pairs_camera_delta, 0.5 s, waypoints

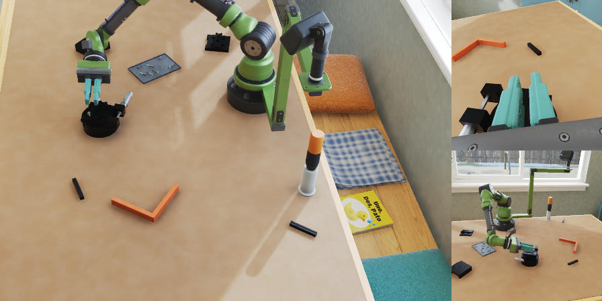R -387 -148 1905, 3 87 -50, -99 -3 -10, 13. Camera 1354, 4 -71 -70

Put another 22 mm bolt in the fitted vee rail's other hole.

position x=+56 y=-94 z=+78 rotation rx=+33.0 ry=-8.9 rz=-1.1
